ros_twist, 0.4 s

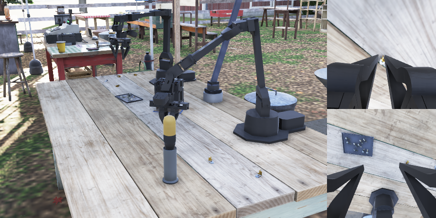R 387 -351 210, 4 0 -100, 35 -94 1, 66. L 408 349 40, 13 14 -98, -70 71 1, 12. Camera 897 1484 525, -36 -88 -31, -92 39 -2

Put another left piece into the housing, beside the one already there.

right_twist: {linear: {x: 0.000, y: 0.000, z: 0.000}, angular: {x: 0.00, y: 0.00, z: 0.00}}
right_gripper: {position: 0.066}
left_twist: {linear: {x: 0.003, y: 0.003, z: -0.006}, angular: {x: -0.02, y: -0.01, z: -0.16}}
left_gripper: {position: 0.012}
